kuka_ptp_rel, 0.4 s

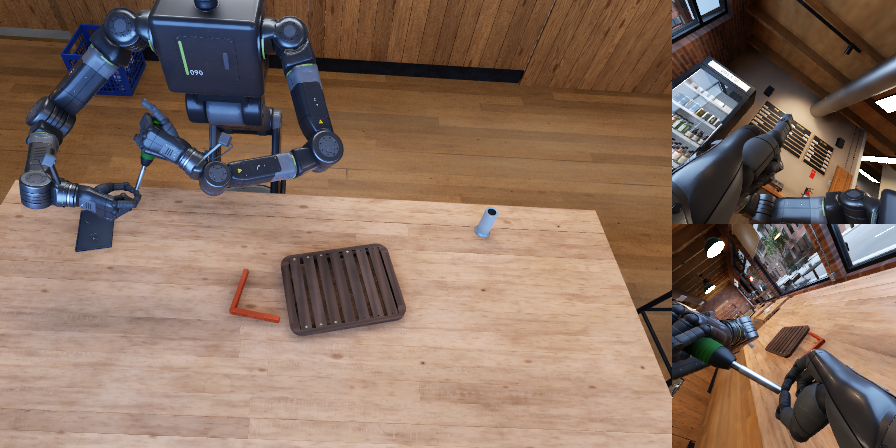R joints 46 42 -38 81 126 -79 6, 438 -137 968, -67 68 -29, 73 68 -9, 0, tips 17 42 106, 19 54 108, 6 45 63, -10 43 56, -22 42 51. L joints 60 21 -65 92 -5 52 145, 341 -93 1144, -83 -55 12, -50 62 -61, 0, tips 65 -95 79, 22 -35 69, 5 -32 66, -11 -28 60, -28 -39 73. Torso joints 282. Base. Camera 1212 330 1881, -61 3 -79, -2 100 6

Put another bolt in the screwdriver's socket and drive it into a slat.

R: PTP_REL {A1 -4.62, A2 2.61, A3 2.91, A4 5.36, A5 0.02, A6 7.00, A7 -0.05}
L: SET_ring({ring_x -0.2, ring_y 0.3, ring_z -1.3})
